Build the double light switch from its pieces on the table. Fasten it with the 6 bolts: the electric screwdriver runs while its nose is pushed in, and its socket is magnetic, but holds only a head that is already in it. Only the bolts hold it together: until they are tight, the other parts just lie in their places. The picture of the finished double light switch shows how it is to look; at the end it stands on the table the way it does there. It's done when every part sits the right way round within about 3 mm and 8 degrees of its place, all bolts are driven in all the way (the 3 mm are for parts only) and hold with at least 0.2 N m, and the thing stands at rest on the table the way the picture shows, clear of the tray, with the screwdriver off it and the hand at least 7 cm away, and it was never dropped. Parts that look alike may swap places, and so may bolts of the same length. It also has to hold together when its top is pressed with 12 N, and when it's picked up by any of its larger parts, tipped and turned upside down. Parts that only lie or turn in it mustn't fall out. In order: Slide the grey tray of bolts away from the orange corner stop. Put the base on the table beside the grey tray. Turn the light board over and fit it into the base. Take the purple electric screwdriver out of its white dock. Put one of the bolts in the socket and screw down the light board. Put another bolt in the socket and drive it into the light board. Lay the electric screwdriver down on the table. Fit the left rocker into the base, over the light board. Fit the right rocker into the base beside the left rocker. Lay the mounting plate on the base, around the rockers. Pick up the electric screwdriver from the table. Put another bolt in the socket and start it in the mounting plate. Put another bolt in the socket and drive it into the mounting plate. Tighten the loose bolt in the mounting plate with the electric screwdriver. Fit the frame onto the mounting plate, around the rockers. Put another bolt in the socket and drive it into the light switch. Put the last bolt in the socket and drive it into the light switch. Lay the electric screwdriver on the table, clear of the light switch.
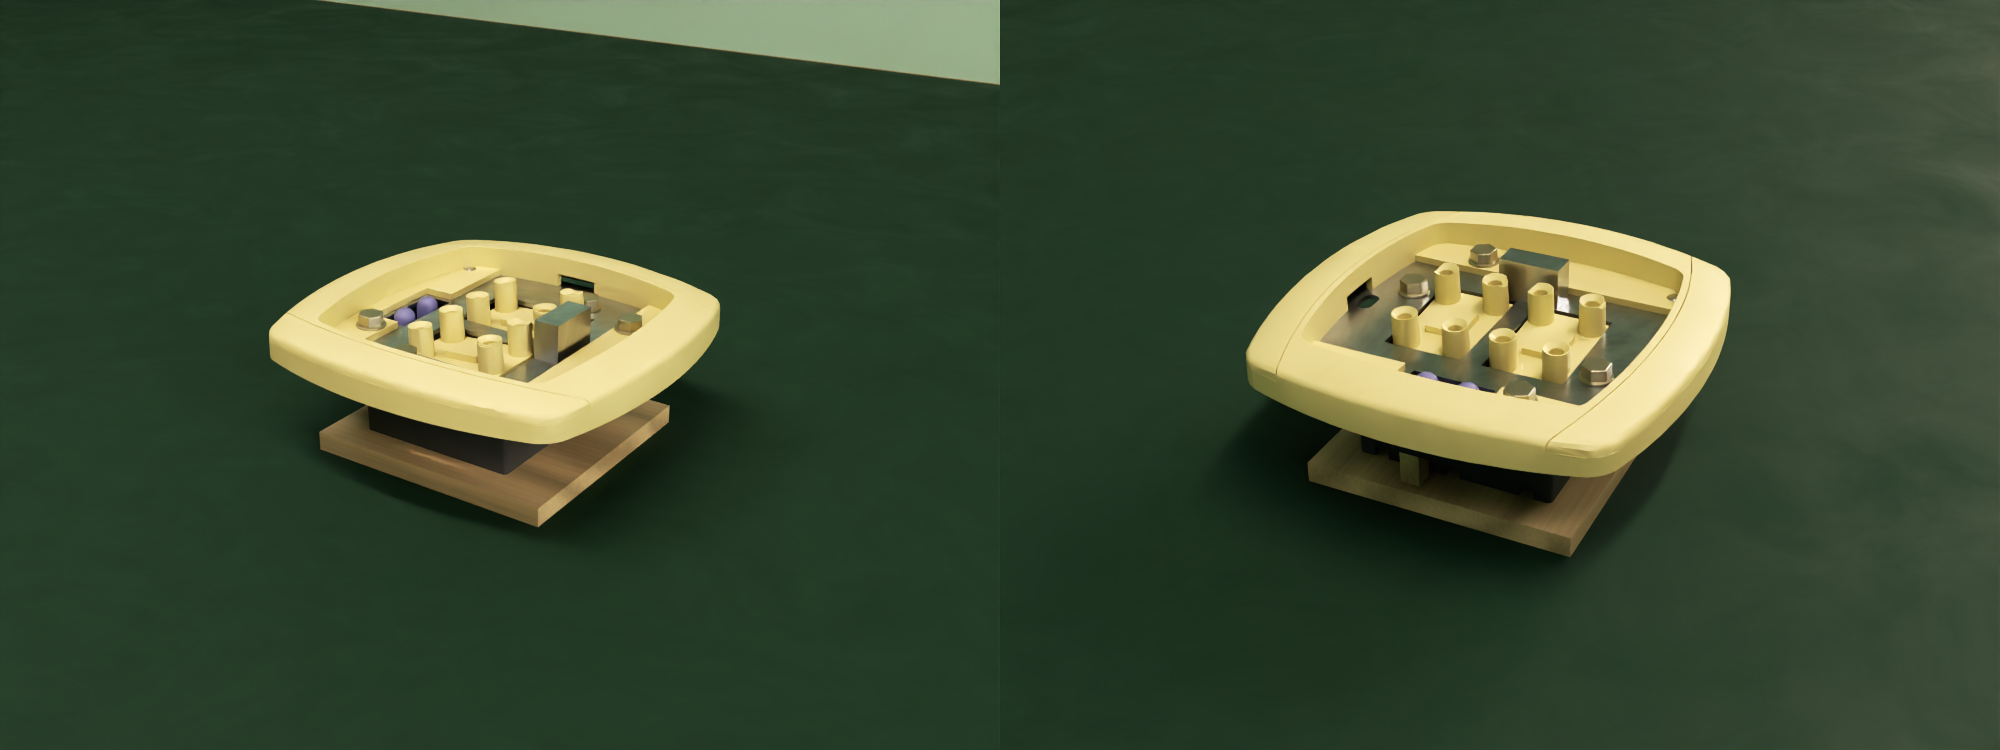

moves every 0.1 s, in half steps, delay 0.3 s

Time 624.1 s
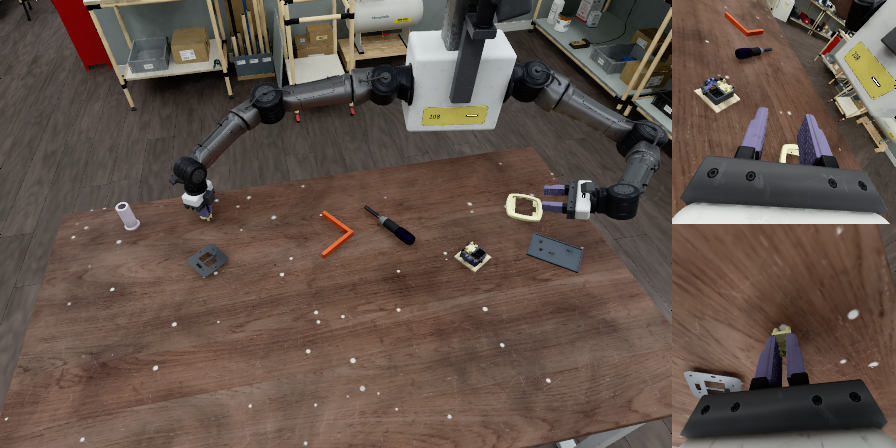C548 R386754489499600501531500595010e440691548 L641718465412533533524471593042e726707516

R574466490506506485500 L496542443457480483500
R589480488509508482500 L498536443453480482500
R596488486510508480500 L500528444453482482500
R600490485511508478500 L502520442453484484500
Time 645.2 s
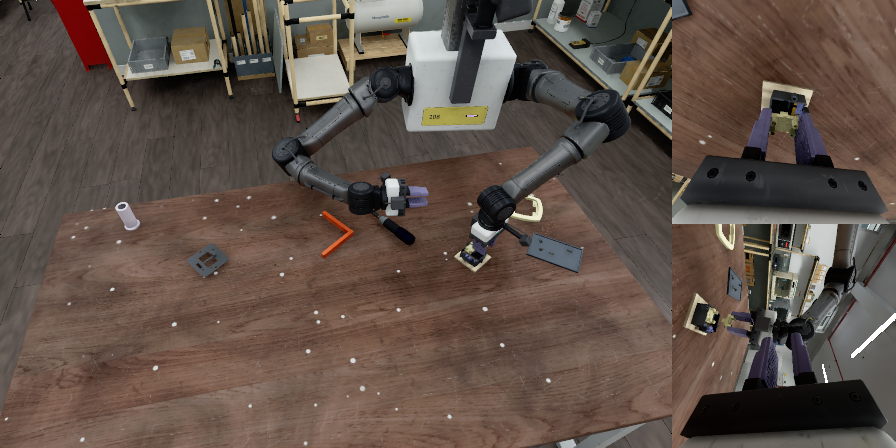C548 R558714465600499504498406535020e458726523 L600746445506600503426506434031e661658477

L499530502502498501500
L500524500
L500518500502498501500e508524494
L500510500
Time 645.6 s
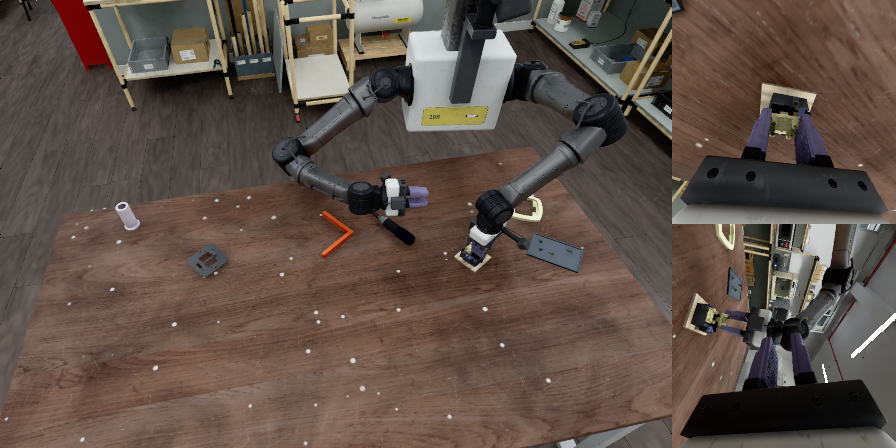C548 R558714465600499504498406535020e458726523 L600751446506600504426507433031e660661476

L500506500e511516497
L501504498
hold
hold
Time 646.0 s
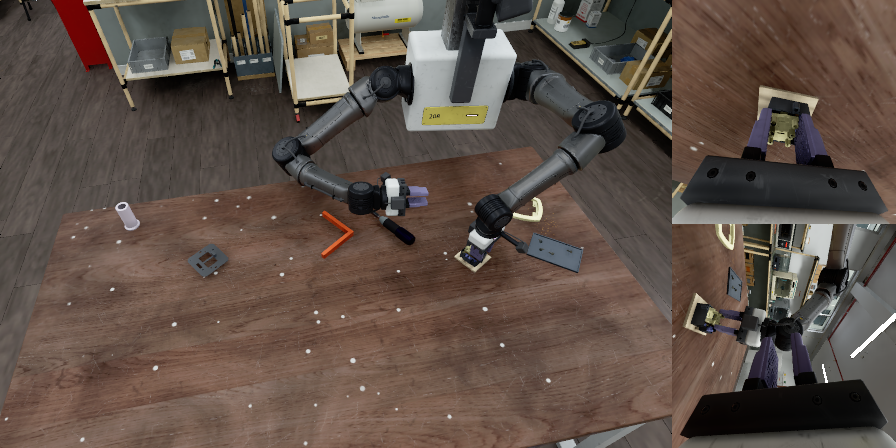C548 R558714465600499504498406535020e458725523 L600753446505600505427508432031e661665475

L502504499
hold
hold
hold
hold
L502506501
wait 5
